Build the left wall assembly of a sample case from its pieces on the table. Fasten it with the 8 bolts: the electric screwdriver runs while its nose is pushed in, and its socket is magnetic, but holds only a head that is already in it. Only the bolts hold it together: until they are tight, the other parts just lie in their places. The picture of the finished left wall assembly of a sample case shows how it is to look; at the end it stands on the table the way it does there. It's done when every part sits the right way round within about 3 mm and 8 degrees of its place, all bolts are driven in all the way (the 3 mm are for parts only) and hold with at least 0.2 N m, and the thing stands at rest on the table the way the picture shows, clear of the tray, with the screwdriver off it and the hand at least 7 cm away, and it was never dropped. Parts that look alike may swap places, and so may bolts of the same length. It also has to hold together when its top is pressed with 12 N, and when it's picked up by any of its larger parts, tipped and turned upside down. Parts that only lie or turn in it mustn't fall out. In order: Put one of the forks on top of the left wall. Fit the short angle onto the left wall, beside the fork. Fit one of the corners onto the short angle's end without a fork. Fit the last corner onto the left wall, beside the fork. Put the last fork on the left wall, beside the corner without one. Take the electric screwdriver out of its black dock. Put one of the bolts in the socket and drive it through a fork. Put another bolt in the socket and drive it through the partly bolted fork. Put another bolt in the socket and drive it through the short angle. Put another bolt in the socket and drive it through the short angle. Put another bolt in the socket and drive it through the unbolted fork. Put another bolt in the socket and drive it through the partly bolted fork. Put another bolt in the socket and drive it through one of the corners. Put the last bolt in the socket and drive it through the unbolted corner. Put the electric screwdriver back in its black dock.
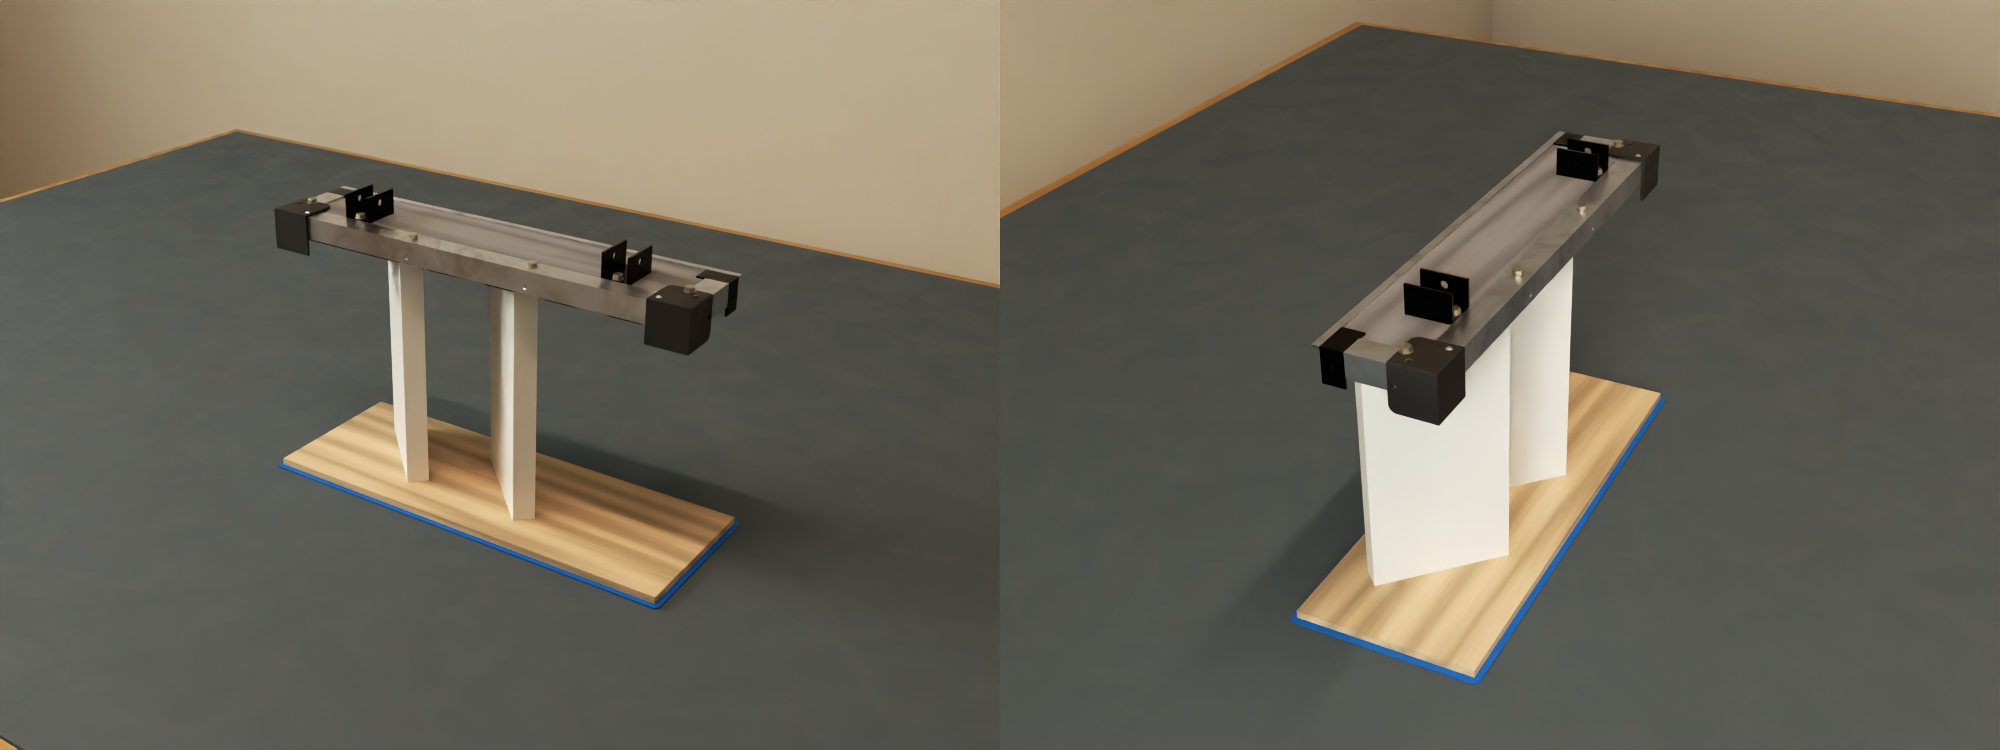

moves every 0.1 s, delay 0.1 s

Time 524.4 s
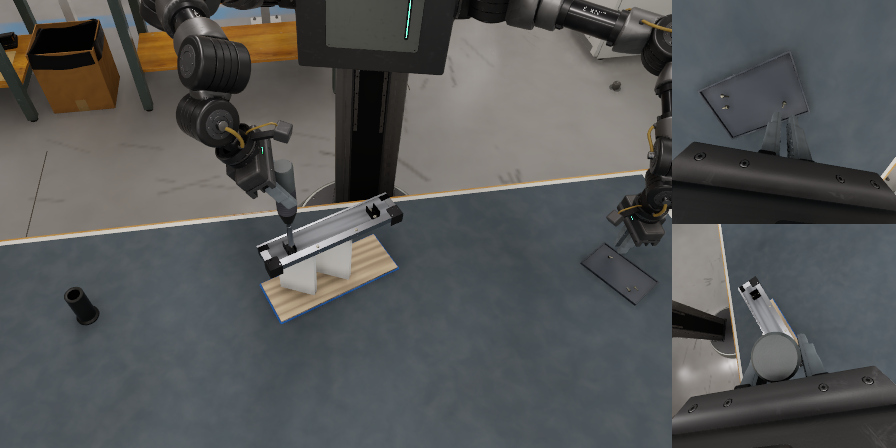C552 R481686413551586508516499401037e431627472 L668766443499600500492500600010e669664495

hold
hold
hold
hold
hold
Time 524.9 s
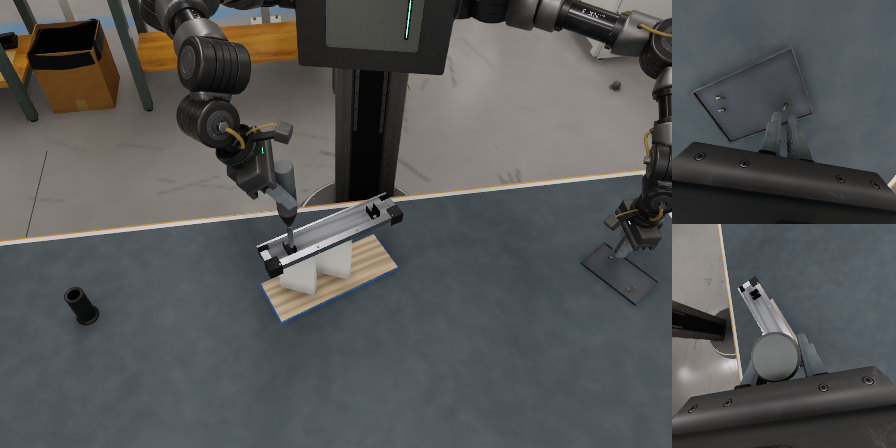C552 R481686413551586508516499401037e431627472 L668769443500600500493500600010e669665494

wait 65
R499499501 L500500500
R500501501 L499502499500502500500
R500503500 L497504499500505499500
R500505500 L497505499500506499500
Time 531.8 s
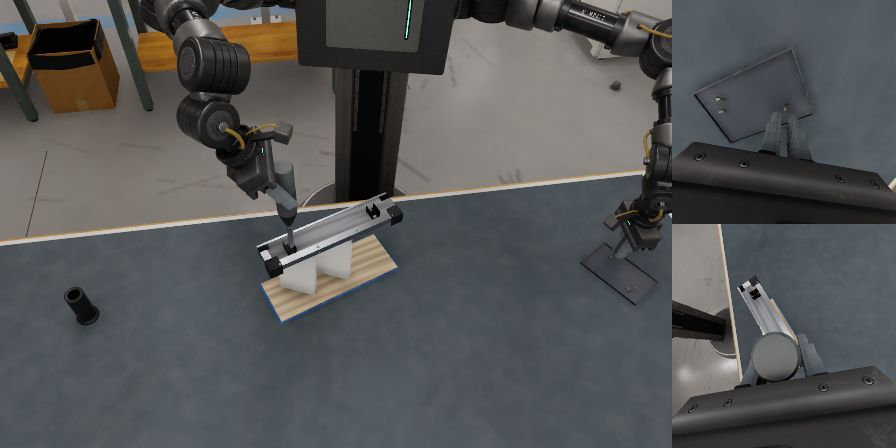C552 R481686413551586507516499401037e431627472 L668770442500600500495500600010e668665494

R500506500 L497504499500506500500
R500506501 L499504499
R500505501 L500504500
R500503500 L500505501
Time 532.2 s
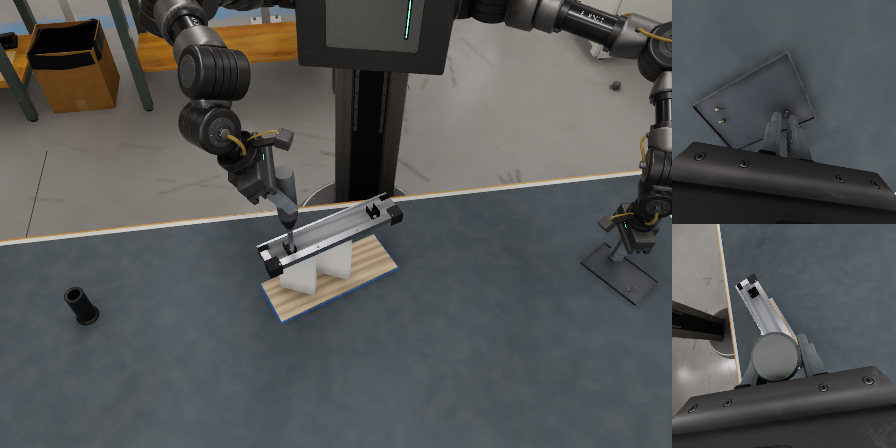C552 R481689413551586508516499401037e430629472 L667772442500600500501500600010e667666492

R501503499 L500505501
R501502501 L500505500
R501501502 L500505500
R500501503 L500503500
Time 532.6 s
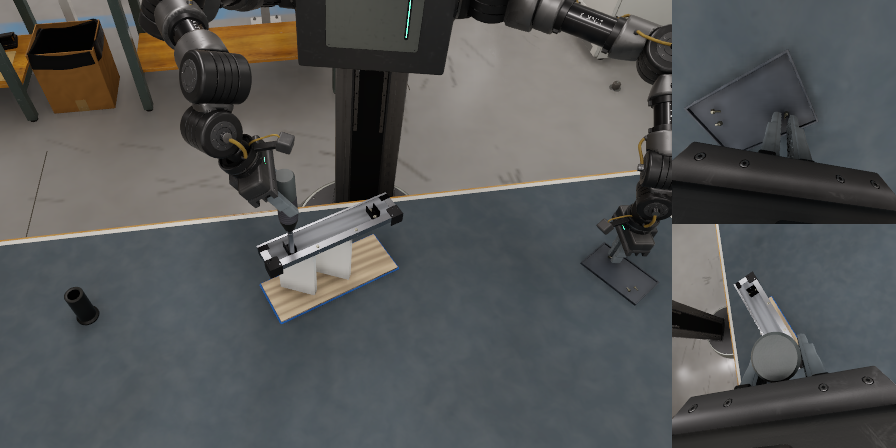C552 R481691413551586507516499401037e430630471 L667774442500600500501500600010e667667491

R498501502 L500503500
R498501499
R499501497
R502501498 L500502501
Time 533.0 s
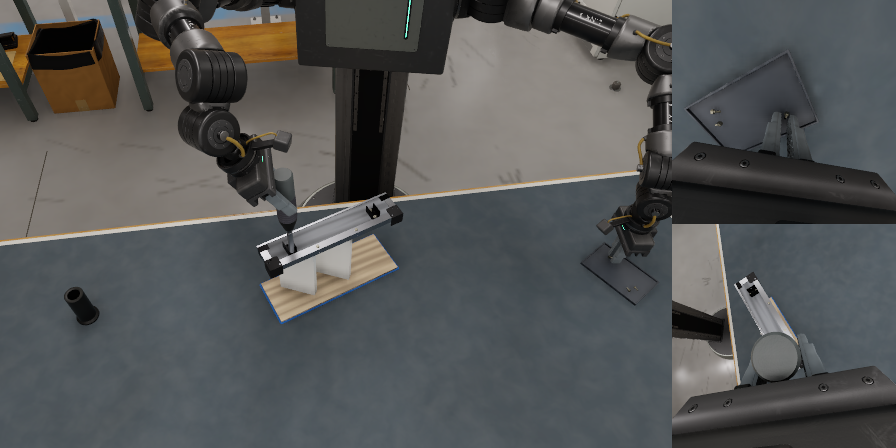C552 R480691413552585507516499401037e428631471 L667774442500600500501500600010e667667491

R504501499
R503501501
R501500503
R498500502
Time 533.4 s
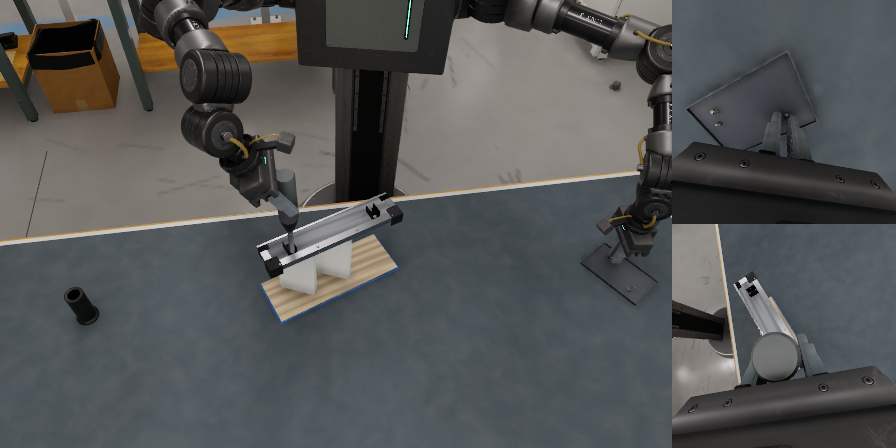C552 R481691413550586507516499401037e430630471 L667774442500600500501500600010e667667491

R497500500
R499501499 L500503500
R501501499
hold
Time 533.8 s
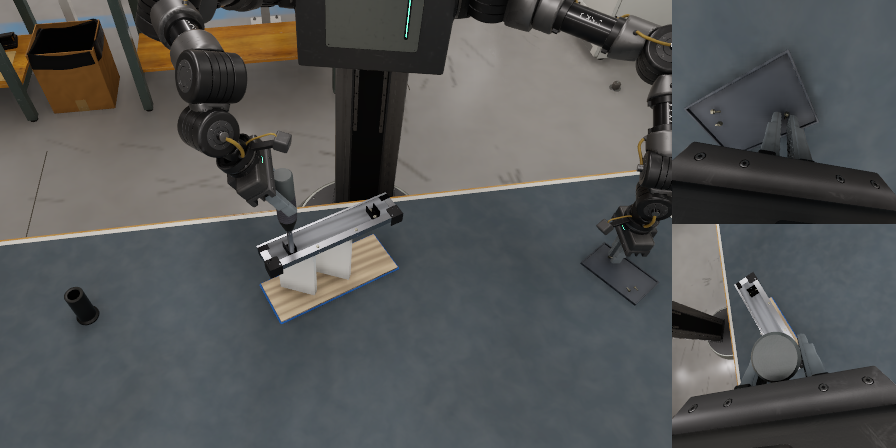C552 R480691413552585507516499401037e428631471 L667774442500600500501500600010e667667491

hold
hold
hold
Re506512494 Le505521510
L500503501500500500497
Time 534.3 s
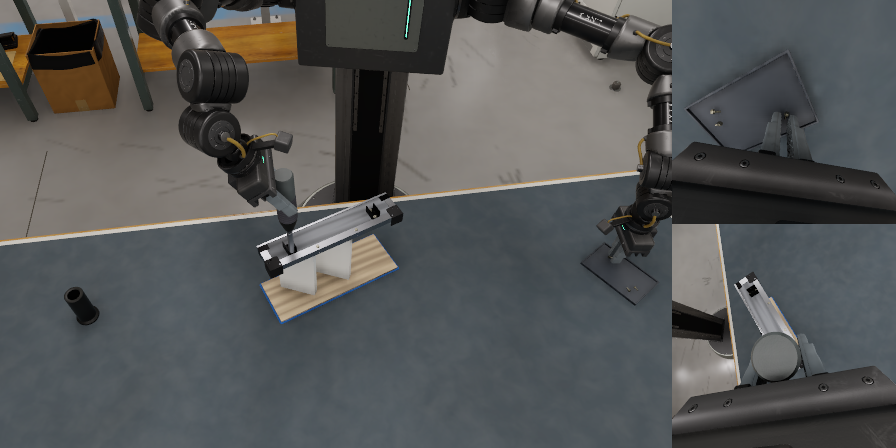C552 R480691413551586507516499401037e429631471 L667774442500600500501500600010e667667491

R502502500
R501503500
R501504501
R501505500
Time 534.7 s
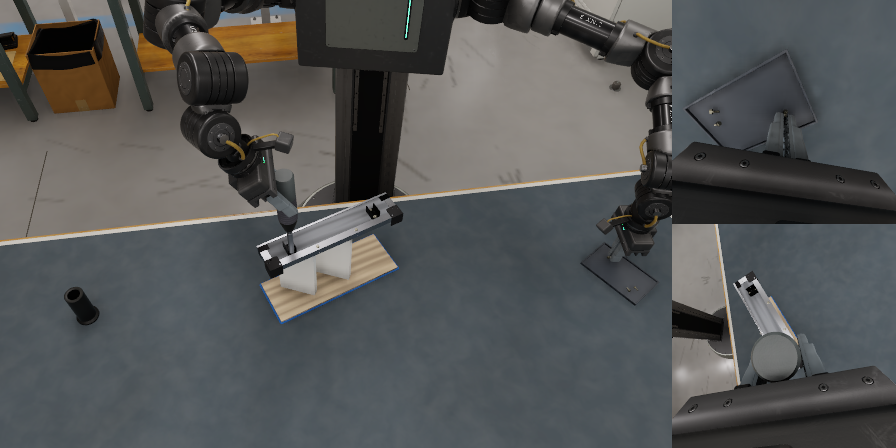C552 R480691413551586507516498401037e430634470 L667774442500600500501500600004e668672494

L500504499
R500499499500500500500 L500501499
hold
hold
